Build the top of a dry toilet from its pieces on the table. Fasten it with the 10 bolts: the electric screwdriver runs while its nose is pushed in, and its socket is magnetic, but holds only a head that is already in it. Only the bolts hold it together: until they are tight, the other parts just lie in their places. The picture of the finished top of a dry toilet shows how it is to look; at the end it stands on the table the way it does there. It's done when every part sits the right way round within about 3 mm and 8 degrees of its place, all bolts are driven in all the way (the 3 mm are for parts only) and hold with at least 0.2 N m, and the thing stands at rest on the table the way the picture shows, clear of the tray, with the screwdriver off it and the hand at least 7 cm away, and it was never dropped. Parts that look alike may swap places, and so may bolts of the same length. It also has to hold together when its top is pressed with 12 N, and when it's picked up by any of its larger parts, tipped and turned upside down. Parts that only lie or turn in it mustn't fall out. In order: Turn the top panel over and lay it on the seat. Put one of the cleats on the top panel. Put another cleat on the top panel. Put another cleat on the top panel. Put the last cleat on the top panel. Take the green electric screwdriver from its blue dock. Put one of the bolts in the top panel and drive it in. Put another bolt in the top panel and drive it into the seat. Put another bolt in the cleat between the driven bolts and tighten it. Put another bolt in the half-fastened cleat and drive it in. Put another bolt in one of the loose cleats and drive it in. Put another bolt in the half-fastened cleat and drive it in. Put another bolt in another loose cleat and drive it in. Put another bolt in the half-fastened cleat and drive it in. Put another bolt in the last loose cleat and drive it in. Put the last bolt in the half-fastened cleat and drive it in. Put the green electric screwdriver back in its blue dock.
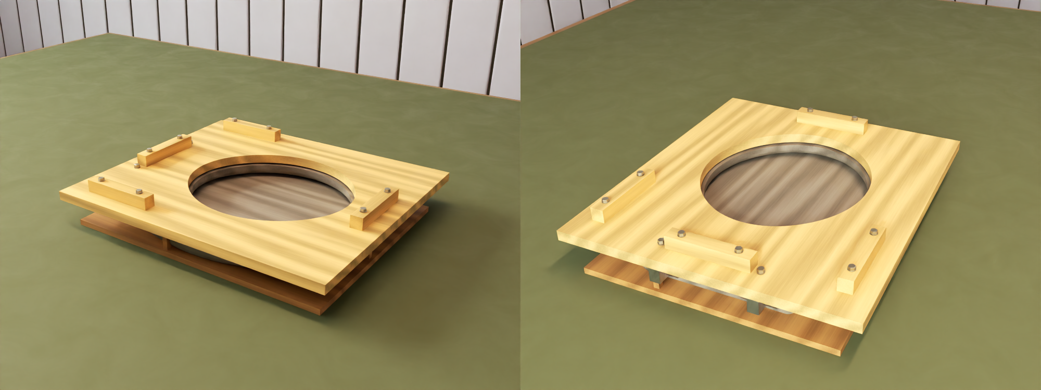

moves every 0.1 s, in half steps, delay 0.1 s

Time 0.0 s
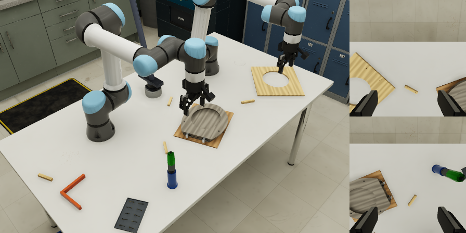C541 R515719515500600500428500431085 L631729601501600499428500431086

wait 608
L501508510500496500500
L506520522500490500500
L514540542500482500500
L521558559500474500500
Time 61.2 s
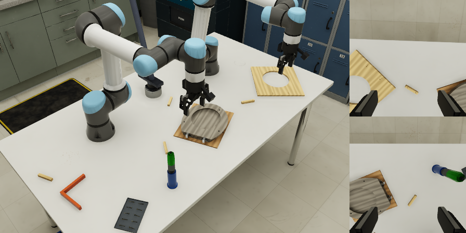C541 R515719515500600500428500431085 L632733606501600499433500426086

L526568571500468500500
L525568575500466500500
L527568576501466498500
L528572579501466498500
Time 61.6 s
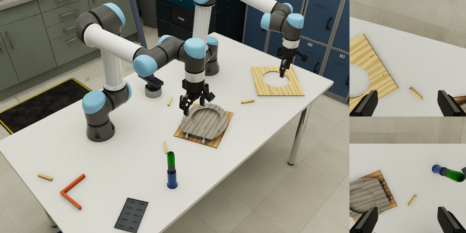C541 R515719515500600500428500431085 L637746620500600499450499413086

L530572580500468500500
L532572579501468498500
L531574578501466498500
L527576576501466498500
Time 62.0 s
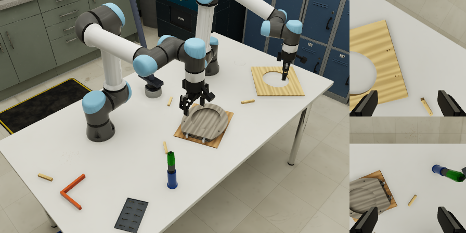C541 R515719515500600500428500431085 L645764639500600499476499403086

L525572568501470498500
L521566554501476498500
L513564534501484498500
L505562516500492500500
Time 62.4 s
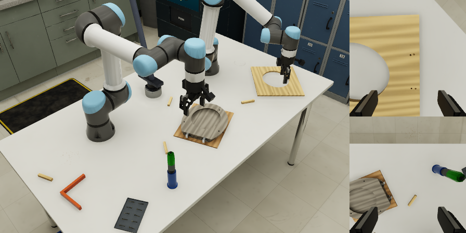C541 R515719515500600500428500431085 L649779651501600499495499400086

L502552505
L501538498501500498500
L499520497
hold
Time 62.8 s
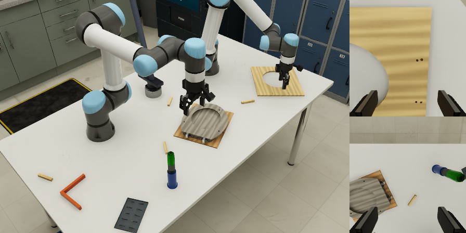C541 R515719515500600500428500431085 L649788651501600499496499400086

hold
L500500500
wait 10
L500502500
L499508502
L497518501
